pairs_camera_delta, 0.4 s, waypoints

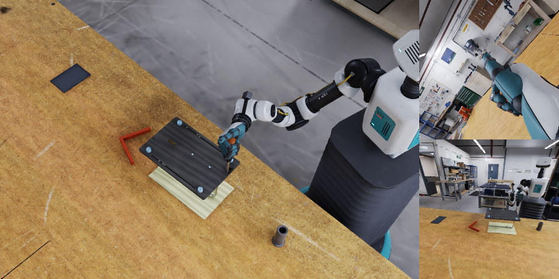R 89 54 1611, 31 74 -59, -95 21 -24, 0, tips 64 96 80, 22 32 65, 5 29 64, -11 31 67, -28 39 71. Base. Camera 1703, 5 -58 -81

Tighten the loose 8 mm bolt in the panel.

position x=+1 y=-3 z=-2 rotation rx=+0.4 ry=-0.1 rz=+0.1 thumb thumb_x=+0 thumb_y=+0 thumb_z=+0 index index_x=+0 index_y=+3 index_z=-4 middle middle_x=+0 middle_y=+4 middle_z=-6 ring ring_x=+0 ring_y=+2 ring_z=-5 little little_x=+0 little_y=+1 little_z=-2 | base forward=+0 left=+0 turn_left=+0.0
